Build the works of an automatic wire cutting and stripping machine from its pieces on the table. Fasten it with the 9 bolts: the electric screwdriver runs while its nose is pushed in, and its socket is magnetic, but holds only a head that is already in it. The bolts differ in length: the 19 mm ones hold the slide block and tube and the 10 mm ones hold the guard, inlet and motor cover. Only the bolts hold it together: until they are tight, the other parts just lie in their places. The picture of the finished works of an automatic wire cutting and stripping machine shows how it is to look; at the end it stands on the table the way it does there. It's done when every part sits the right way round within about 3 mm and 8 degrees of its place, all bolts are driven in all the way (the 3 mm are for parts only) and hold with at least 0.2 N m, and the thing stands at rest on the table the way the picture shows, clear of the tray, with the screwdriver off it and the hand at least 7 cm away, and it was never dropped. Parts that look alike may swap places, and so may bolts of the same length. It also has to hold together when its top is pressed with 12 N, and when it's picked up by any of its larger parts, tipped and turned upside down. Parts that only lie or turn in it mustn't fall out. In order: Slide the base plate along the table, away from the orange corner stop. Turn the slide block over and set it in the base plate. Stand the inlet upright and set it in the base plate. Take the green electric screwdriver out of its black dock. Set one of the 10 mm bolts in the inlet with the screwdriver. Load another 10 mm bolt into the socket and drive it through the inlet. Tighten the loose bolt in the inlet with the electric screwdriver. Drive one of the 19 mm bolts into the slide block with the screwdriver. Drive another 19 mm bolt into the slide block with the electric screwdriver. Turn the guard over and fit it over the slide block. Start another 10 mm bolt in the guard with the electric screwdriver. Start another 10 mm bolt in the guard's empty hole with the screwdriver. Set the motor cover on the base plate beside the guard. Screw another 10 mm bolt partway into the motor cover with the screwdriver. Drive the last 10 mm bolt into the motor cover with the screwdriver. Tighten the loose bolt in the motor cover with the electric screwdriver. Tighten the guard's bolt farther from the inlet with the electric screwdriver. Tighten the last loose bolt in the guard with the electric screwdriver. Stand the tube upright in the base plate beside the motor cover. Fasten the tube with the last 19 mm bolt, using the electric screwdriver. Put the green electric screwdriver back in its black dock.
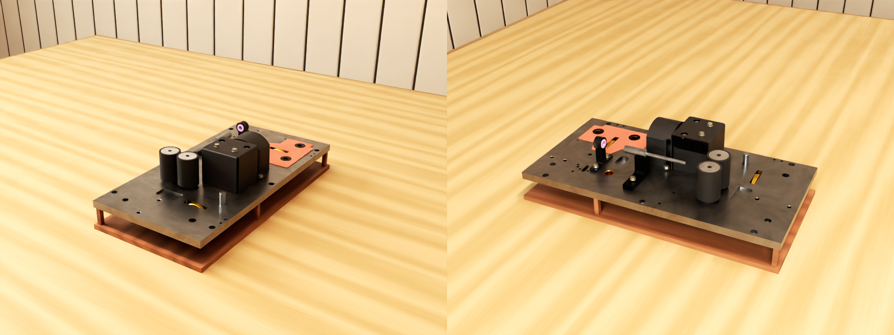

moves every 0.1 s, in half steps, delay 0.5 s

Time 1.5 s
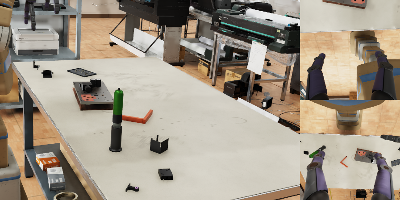C519 R411557660499600500455500589126t500426646i500574647e397500593 L379583703500600499545499411126t500575646i500426647e335514737

R499498496 L498498497
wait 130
Lt500498500i500503500
L504502499500496500500t500488500i500512500
L511512505499492498500t500488500i500512500e502504503
L522526516499482496500t500489500i500511500e501506504
L530536525498474494500t500493500i500511500e500506507
L542546534495466494500t500494500i500511500
L551554542495460494500t500495500i500511500e522530523
L556564546494456492500t500494500i500511500
L555566544494456492500t500493500i500510500
L553566545494454492500t500492500i500504500
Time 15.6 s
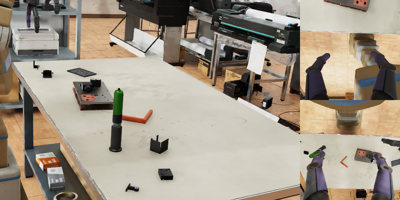C519 R411557660499600500455500589126t500426646i500574647e397500593 L382587706501600499553498415105t500561646i500440647e336515737

L553564545494456492500t500492500i500504500
L554566547493456490500t500492500
L553564545494456492500t500499500i500509499
L553566545492456493500t500490499i500524496
L553568545490456493500t500478496i500536490
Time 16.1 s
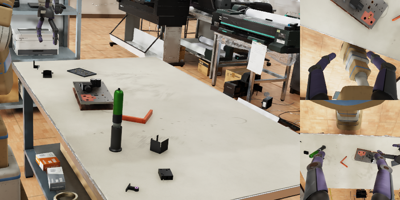C519 R411557660499600500455500589126t500426646i500574647e397500593 L396603717507600494579491440079t500551646i500456647e341523743

L554568547490456493500t500499500i500493501
L557564548490456493500i500481503
L557566545489456495500
L557566540489456495500
L556562539489458495500
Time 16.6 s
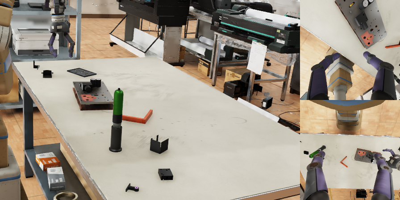C519 R411557660499600500455500589126t500426646i500574647e397500593 L410620730514599491596484475052t500540646i500471645e348535749

L550552535491464494500
L537538527494474495500
L523524521495482496500
L511512512498488497500
R498498497
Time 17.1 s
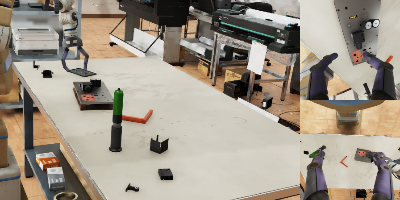C519 R411557660499600500455500589126t500426646i500574647e397500593 L424638742521597488597481515066t500542646i500459647e357549750

hold
hold
hold
hold
hold
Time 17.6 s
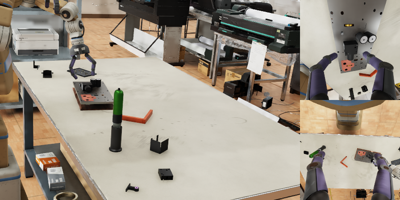C519 R411557660499600500455500589126t500426646i500574647e397500593 L431646748526596487592480533067t500542646i500459647e363557749

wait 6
L500502497
L504508495
L505518494500502500500
L507524492
L507530492
L508530494499500498500
L505526494
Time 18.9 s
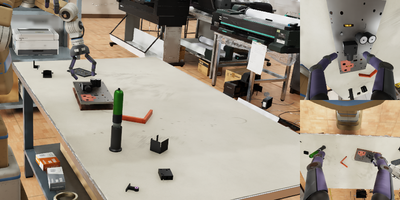C519 R411557660499600500455500589126t500426646i500574647e397500593 L432647748526596487592479533067t500542646i500459647e363557749

L505520494
L504512495502500499500
L501508494
hold
L499498496
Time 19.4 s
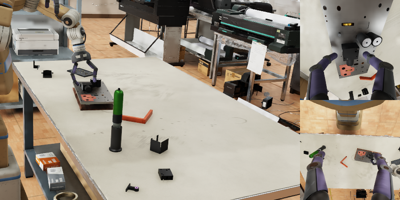C519 R411557660499600500455500589126t500426646i500574647e397500593 L434655747526596486592480532067t500542646i500459647e366562747

hold
Lt500489500i500511500
Lt500488500i500512500
Lt500488500i500512500
Lt500499500i500503500
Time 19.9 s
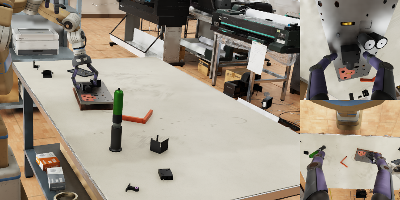C519 R411557660499600500455500589126t500426646i500574647e397500593 L435658746526595486592479532067t500542646i500459647e367565747

Lt500492498i500510498
Lt500482494i500525492
Lt500471489i500539483
Lt500471488i500540481
Lt500470488i500541481
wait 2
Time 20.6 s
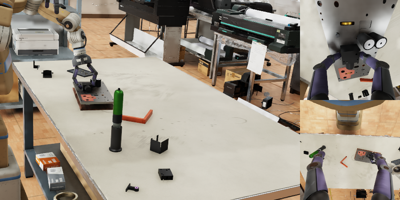C519 R411557660499600500455500589126t500426646i500574647e397500593 L435658746527595486592479532044t500531646i500470647e367565747

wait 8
L494496495
L488496494
L479496488
L469496481i500538482
L455496476i500535484
L446496470i500532485
L441498466i500530486
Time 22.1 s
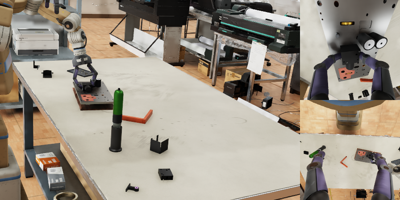C519 R411557660499600500455500589126t500426646i500574647e397500593 L435658746526596486592479532039t500529646i500473646e367565747

L442498465i500532484e467494516
Re507506510 L445500466
L453500470i500532484
L463498477t500464487i500533484
L471496481
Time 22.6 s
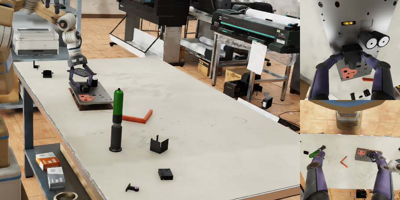C519 R411557660499600500455500589126t500426646i500574647e397500593 L429658743527595487592478533039t500534646i500478645e360564751

L479496485
hold
hold
hold
Lt500465488i500531485
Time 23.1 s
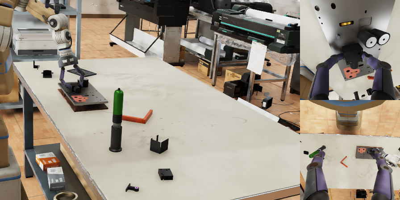C519 R411557660499600500455500589126t500426646i500574647e397500593 L420658738527595487591478534039t500536647i500480644e353563754

L494496495t500482496i500516494
L498496497t500501500i500500501
L499494498t500502500i500498500
L498492497t500504500i500496500
L499490498t500510500i500482501
R500498497 L499490498t500511499i500481501
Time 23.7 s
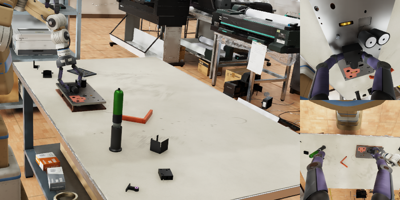C519 R411557660499600500455500589126t500426646i500574647e397500593 L418658737527595487592479534039t500535647i500480644e352563754

L499490498t500507499i500485501
Lt500498500
Lt500494500i500497501
hold
hold
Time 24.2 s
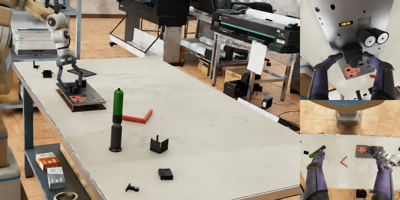C519 R411557660499600500455500589126t500426646i500574647e397500593 L418657738526595486592479532057t500544647i500470646e352563754

hold
hold
hold
hold
hold
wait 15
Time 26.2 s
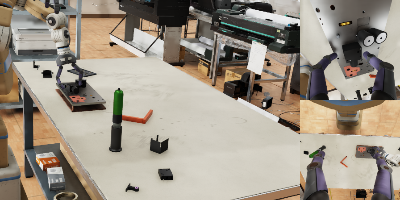C519 R411557660499600500455500589126t500426646i500574647e397500593 L418657738527595486592479532068t500543646i500458647e352562754

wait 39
R502502493503498500500t500512500i500488500 L499494498
R511508487507494502500 L497488500
R527518476514486502500t500511499i500489499 L496480501e497486500
R540528463521476502500t500507499i500490499e523480443 L493470500
R553540451527468503500t500506500i500489500 L490462503
R565548443534464502500t500506500i500488500e560480412 L488456504
R570556439536462501500t500506500i500488500e578500406 L487466502
R573556437535462497500t500507500i500489500e586514405 L491474501
R576556435534462492500t500507500i500495500e591528404 L496484501
R578558433533464491500t500508500i500496500e595544406 L497492500
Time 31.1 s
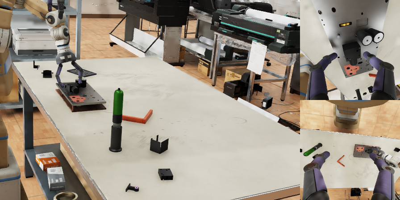C519 R416561657497600508446491584103t500439646i500559647e399498586 L417654738527595486592479532068t500543646i500458647e351560754

R577560436531464488500t500508500e594560409
R572560440528466484500t500499500i500494500e586572415
R570558439524468482500t500508500i500479497e574580419
R569560435522468479500t500521497i500466492e563588420
R567560436518468477500t500525496i500469491e550590429
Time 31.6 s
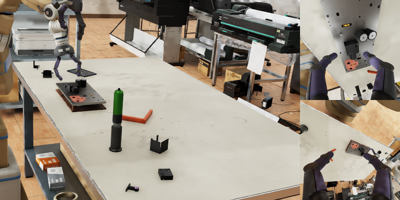C519 R434576643489593536423469555077t500450646i500543647e419498561 L415646739527595487592479532068t500543646i500458647e347556755

R569564435516468474500t500496500i500516502e540590436
R568560438510470473500e529580452
R566556442506472471500e523572463
R565554443502472469500i500512501e518562474
R565554443500470466500e515554484
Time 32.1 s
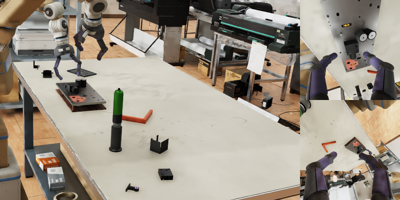C519 R454591628486583554407470521046t500462646i500525644e440517537 L415646739527595486592479532068t500543646i500458647e347555755

R568556443495470466500e515546494
R569554445490470465500e518540504
R570554444486468463500e518534511
R569552442482468461500e518530514
R569554442477468462500e520526520
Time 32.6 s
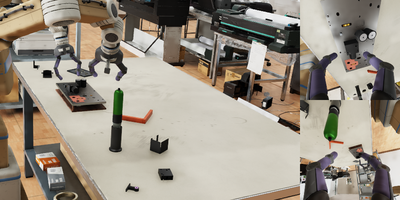C519 R472608612490581558401492493064t500459646i500539646e447538524 L415646739527595487592479532068t500543646i500458647e347555755

R567556446473466460500
R568556450469464461500e523518535
R569552449464464462500
R569550445460464462500e524518540
R569550445457462462500 Le504504499
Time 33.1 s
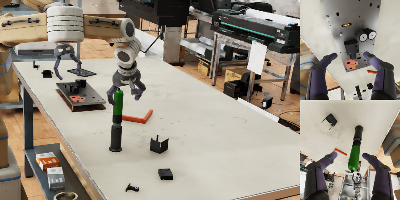C519 R491623597500587550409520464065t500459646i500540646e451549524 L415646739526596487592479532068t500543646i500458647e347556755

R567550446454462464500
R569554449450462465500e525530554
R567548459450464469500e522538553
R558548460453466473500e518548549
R545540467461472477500 Le504504499
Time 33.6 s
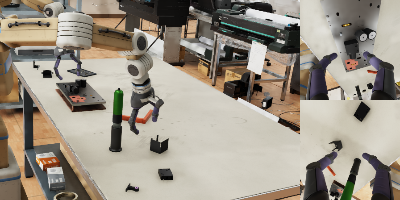C519 R510638582517595527435531431065t500459646i500541646e456554531 L415646739526595487592479532068t500543646i500458647e347555755

R533522481473482483500e508532529
R518510494485490489500 Le509494499
Re503522510
Le509492499
hold
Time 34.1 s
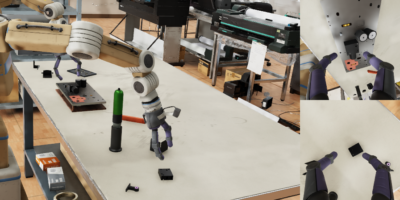C519 R528653568538593497468510406065t500459646i500541646e461562542 L415646739526596487592479532068t500543646i500458647e346557756

hold
hold
hold
hold
hold
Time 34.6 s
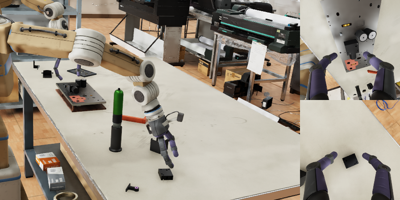C519 R532657565545588488477498403065t500459646i500541646e462567545 L415646739526596486592479532068t500543646i500458647e346557756

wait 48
R493500498501496494500e497510485
R486502498501490487500
R476504495502482476500
R466506495504474465500e468520412
R458508496503470456500 Le506500498
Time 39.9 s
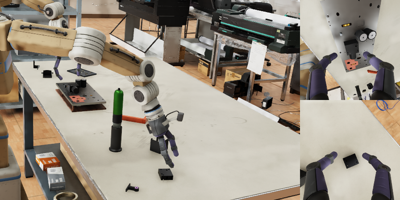C519 R533657565546588488477499403066t500459646i500541646e462566546 L415646739526595487592479532068t500543646i500458647e347556756

R454508494503470453500e448544412
R456504495502470452500e446554423
R458512486499474451500
R462506488499476454500
R473500490500482463500e502534516
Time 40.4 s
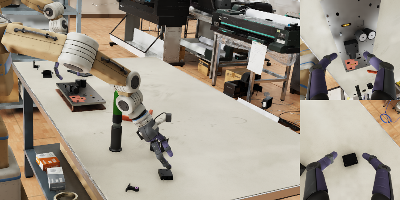C519 R528658565563578497492503400066t500459646i500541646e458568533 L415646739526595487592479532068t500543646i500458647e346557756

R482500493500488476500e518518534
R492498499499492486500
hold
hold
hold
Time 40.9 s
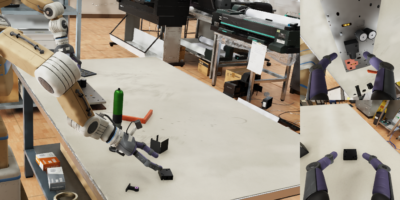C519 R519660563586548514516501401066t500458646i500541646e447579517 L415646739527595487592479532068t500543646i500458647e347556755

hold
hold
hold
hold
hold
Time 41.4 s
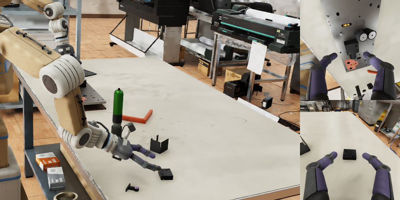C519 R517660563589541518520499402066t500458646i500541646e449582521 L415646739526596487592479532068t500543646i500458647e347556755

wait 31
R504500502502500499500
R508506504
R515516507500500497500e503522515
R519526506
R522530503500502497500e499538518
R524528505500502497500
R517522503
R514514505
R508510504
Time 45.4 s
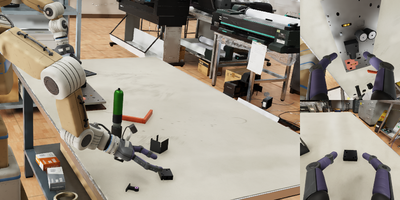C519 R520662564590540518520500402066t500458646i500541646e450584523 L415646739526595487592479532068t500543646i500458647e347556755

R504506502
hold
hold
Rt500505500i500495500
Rt500512500i500488500
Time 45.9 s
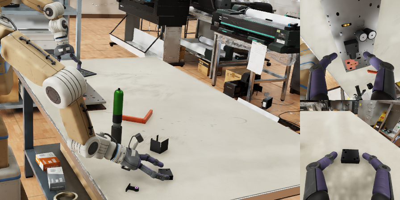C519 R525669565591538518519500402066t500458646i500541646e450591528 L415646739526595487592479532068t500543646i500458647e347556755

Rt500512500i500488500
Rt500511500i500489500
Rt500504499i500491498
Rt500513496i500476493
Rt500524491i500462484
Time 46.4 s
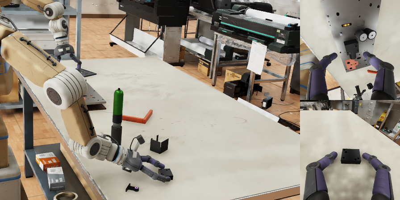C519 R526670565591539518519500402064t500459646i500540646e450592529 L415646739526595487592479532068t500543646i500458647e347556755

Rt500526490i500460483
Rt500530488i500459481
Rt500529489i500460483
hold
Rt500528490i500461483
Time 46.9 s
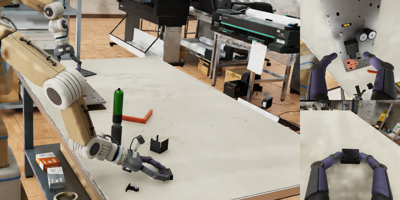C519 R526670565591539518519500402043t500470646i500530646e450592529 L415646739526595487592479532068t500543646i500458647e347556755

Rt500527490
Ri500461484
hold
Ri500462484
R498496501
Rt500526490
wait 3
R497496500
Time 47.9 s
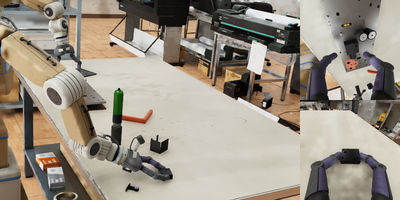C519 R526670565591539518519500402041t500472645i500529646e450592529 L415646739526595487592479532068t500543646i500458647e347556755

hold
hold
hold
hold
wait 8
R498494501
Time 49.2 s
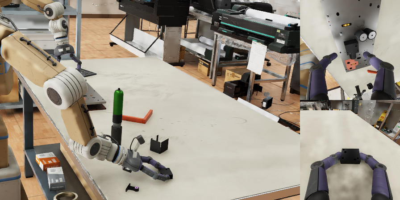C519 R526670565591539518519500402041t500472645i500529646e450592529 L415646739526595487592479532068t500543646i500458647e347556755

R498490501
R497482500503500500500
R496474498508502504500
R493468500514504509500
R488468504526508518500
R484472509536512528500 L497498500
R481478511544516537500e481466457
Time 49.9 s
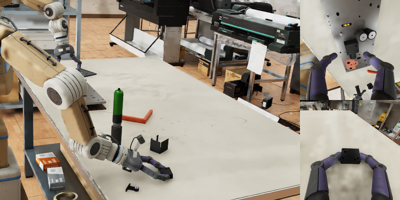C519 R526670565591539518519500402040t500472645i500529646e450592529 L415646739526595487592479532068t500543646i500458647e347556755

R479482513551518542500
R477486509550522545500
R477488512550526548500
R475490513545528549500t500525491
R476490515542530551500
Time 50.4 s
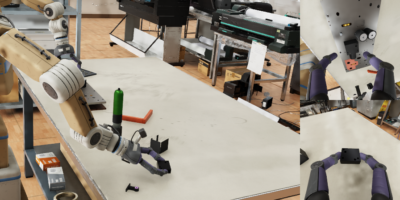C519 R524664566586547520512519403040t500472645i500529646e449584521 L415646739526595487592479532068t500543646i500458647e347556755

R478490514539532550500
R479490513535536551500
R479490513533538552500
R481488514529540553500
R482490513526540553500
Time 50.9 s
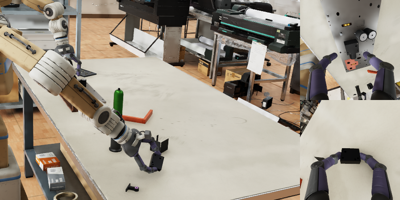C519 R518662569568567529477557421040t500472645i500529646e445577514 L415646739526596487592479532068t500543646i500458647e347556755

R482490513523542555500
R481490514520544557500
R479492515515542554500i500463485
R478496514511540549500
R480502510507536544500
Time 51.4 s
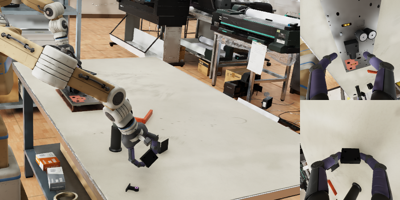C519 R512661573543583535430555455040t500472645i500529646e446574515 L415646739526596487592479532068t500543646i500458647e347556755

R486506508505528534500
R489510505504518522500t500524492
R492512503501508512500
R494512502e509502516
hold
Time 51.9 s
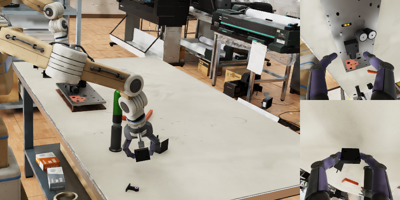C519 R507660576515591538402518494040t500473645i500529646e452573523 L415646739526596487592479532068t500543646i500458647e347556755

Ri500464486
Rt500523492i500465486
hold
hold
R497496500
